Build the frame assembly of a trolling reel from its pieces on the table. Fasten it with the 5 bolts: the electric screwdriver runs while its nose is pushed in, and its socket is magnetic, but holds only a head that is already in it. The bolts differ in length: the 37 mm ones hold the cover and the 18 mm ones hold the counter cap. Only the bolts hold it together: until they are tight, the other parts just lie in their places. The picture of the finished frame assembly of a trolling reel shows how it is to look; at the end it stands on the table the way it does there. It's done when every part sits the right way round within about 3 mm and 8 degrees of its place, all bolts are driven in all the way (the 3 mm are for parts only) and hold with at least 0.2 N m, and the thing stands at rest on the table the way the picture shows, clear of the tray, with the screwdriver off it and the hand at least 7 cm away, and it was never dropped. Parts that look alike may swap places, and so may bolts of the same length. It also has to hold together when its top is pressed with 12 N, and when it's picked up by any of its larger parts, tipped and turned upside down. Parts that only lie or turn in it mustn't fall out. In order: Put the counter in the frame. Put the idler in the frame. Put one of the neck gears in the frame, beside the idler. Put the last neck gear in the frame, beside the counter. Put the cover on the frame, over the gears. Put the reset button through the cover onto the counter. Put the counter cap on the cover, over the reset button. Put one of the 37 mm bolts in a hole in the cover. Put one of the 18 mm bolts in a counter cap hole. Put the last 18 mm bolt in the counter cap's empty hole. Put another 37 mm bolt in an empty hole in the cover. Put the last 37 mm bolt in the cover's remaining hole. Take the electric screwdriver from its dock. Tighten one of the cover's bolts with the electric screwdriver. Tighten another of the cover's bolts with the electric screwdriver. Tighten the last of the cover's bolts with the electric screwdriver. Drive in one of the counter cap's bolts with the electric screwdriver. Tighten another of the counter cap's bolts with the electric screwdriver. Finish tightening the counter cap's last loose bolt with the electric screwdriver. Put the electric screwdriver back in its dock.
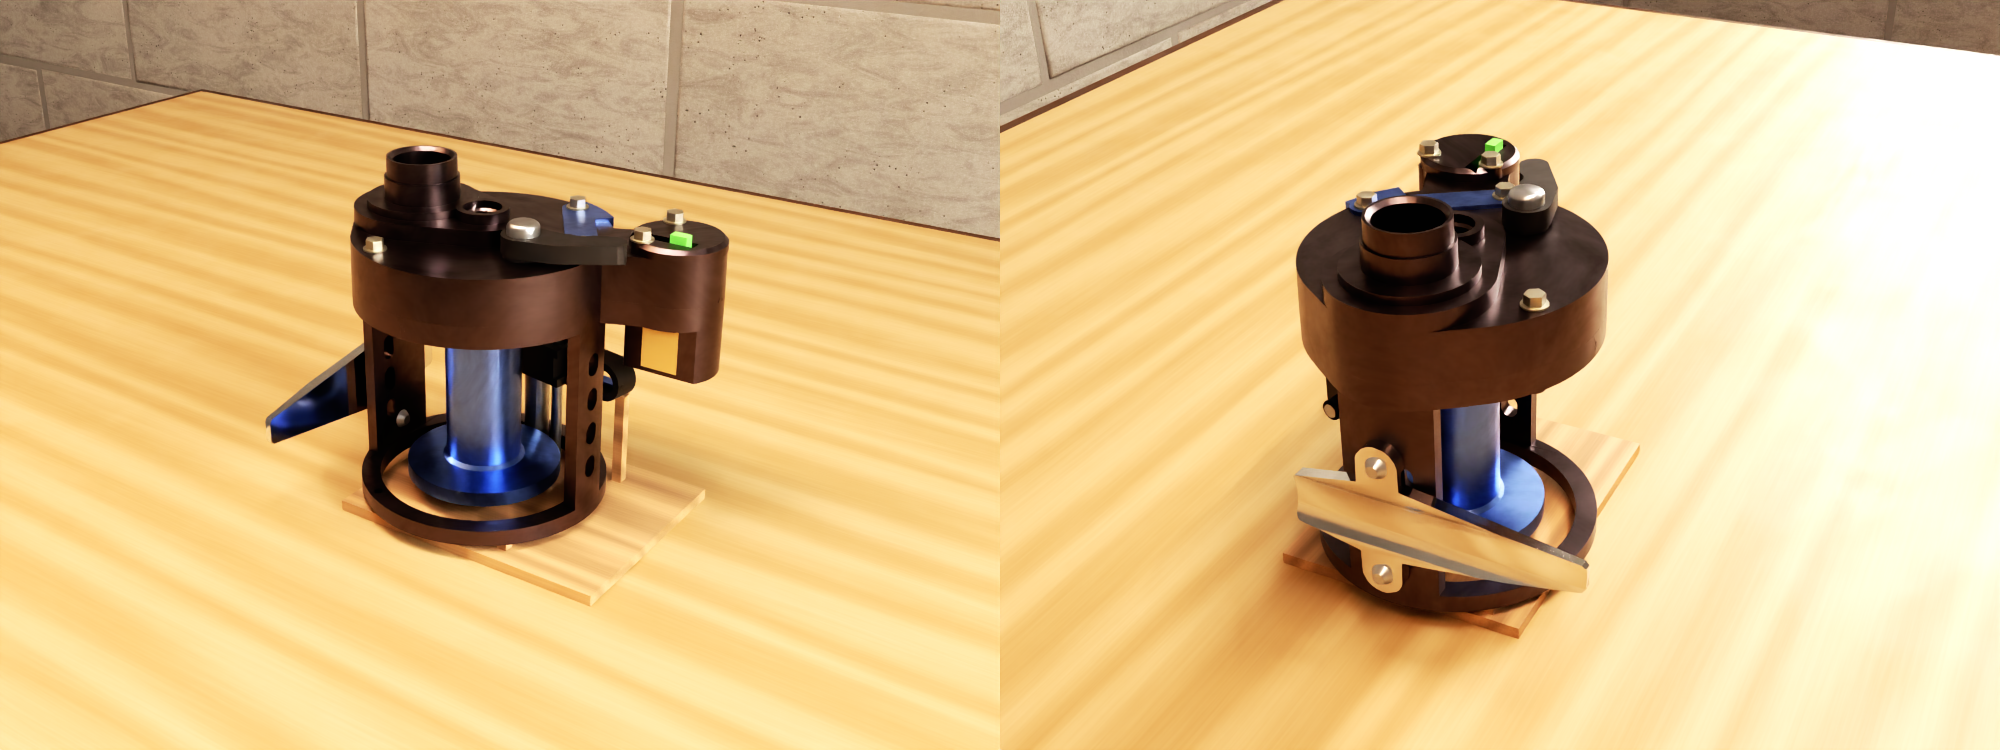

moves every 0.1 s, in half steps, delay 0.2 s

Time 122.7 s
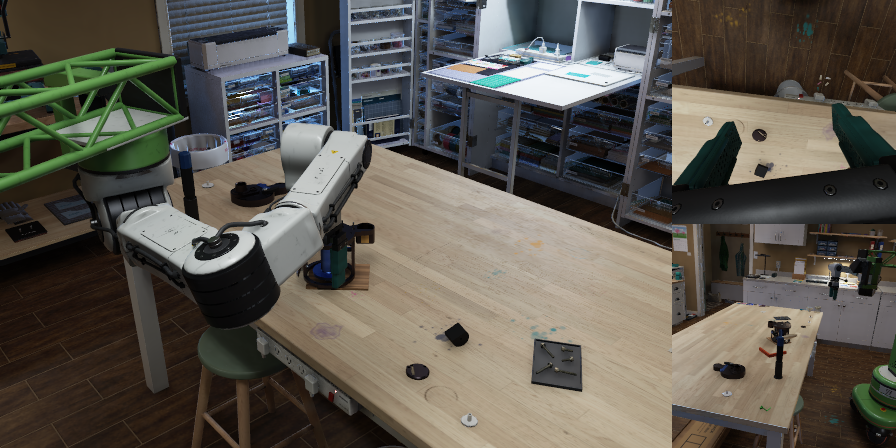C527 R487654506500600500415500553094e466608427

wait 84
R501500502500502500496
R507504505500506500500
R517512511500514500492
R530520522500526500500
R542528531500536500491
R557536542500548500500
R567542547500556500496
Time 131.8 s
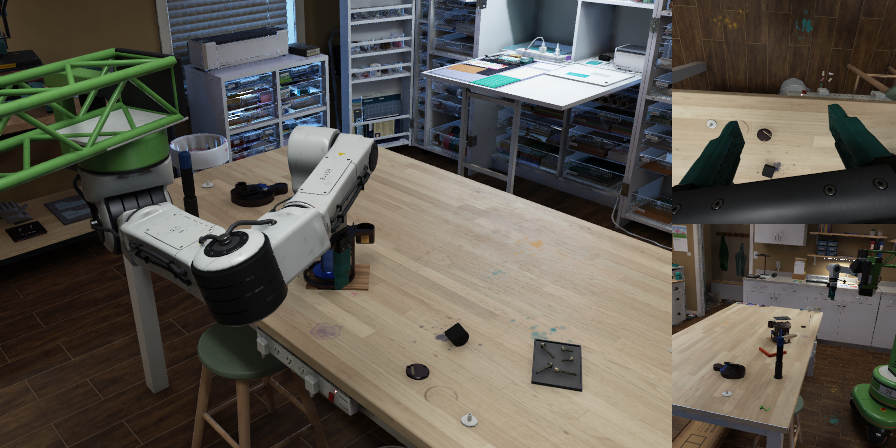C527 R490657509500600500421500562086e469608430

R576548551500562500500
R579552552501564497496
R580554554501566497500
R581554556502566499496
R583554555500566500500
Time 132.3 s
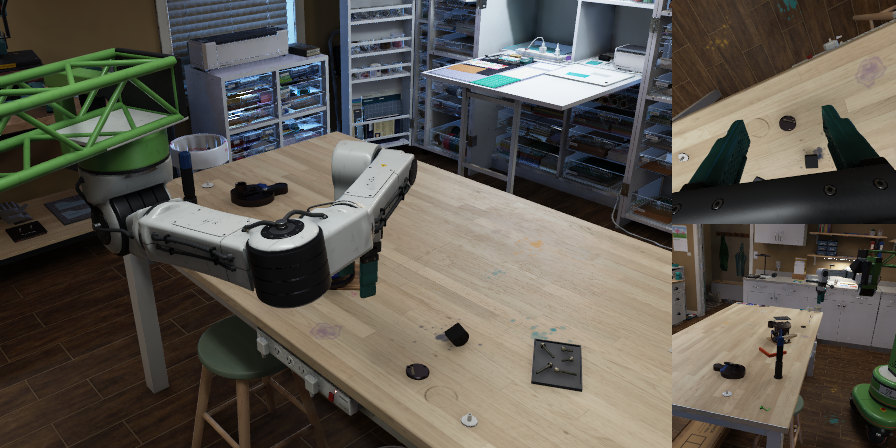C527 R508668521499600500461500592075e484610442

R583552555499566498496
R583548555501566497500
R582548553501566497496
R581548551502566499500
R580548554502566499497
